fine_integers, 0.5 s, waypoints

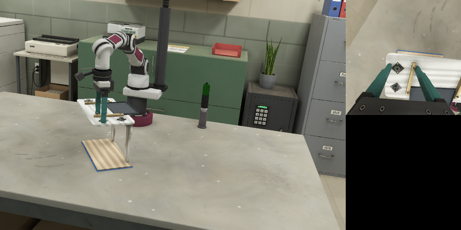R 543 12 204, 0 0 -100, -81 -59 0, 66. Camera 1778 473 669, -94 -15 -32, -19 98 9
54341,1236,20411,27971,-14204,-26,6558

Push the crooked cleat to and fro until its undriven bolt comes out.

54471,1279,20403,28052,-13929,-6,5545
